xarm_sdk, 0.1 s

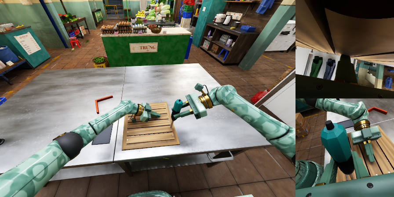R 441 -169 178, 2 87 -50, 100 -3 -1, 32. L 530 -111 39, -1 -87 -49, 100 -1 0, 0. Base. Head -6 45. Camera 169 -8 562, 70 -7 -71, -10 -100 0
right.set_servo_cartesian([441.3, -169.3, 177.6, -178.7, -60.3, 87.1])
right.set_gripper_position(247)
left.set_servo_cartesian([529.5, -111.2, 38.9, -179.9, 60.4, 89.6])
left.set_gripper_position(0)
base.move(0.0, 0.0, 0.0)
head.move(-5.7, 45.0)

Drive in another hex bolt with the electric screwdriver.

right.set_servo_cartesian([441.1, -170.0, 173.3, -178.7, -60.4, 87.0])
right.set_gripper_position(169)
left.set_servo_cartesian([529.8, -110.5, 36.4, -179.9, 60.1, 89.6])
base.move(0.0, -0.1, 0.0)
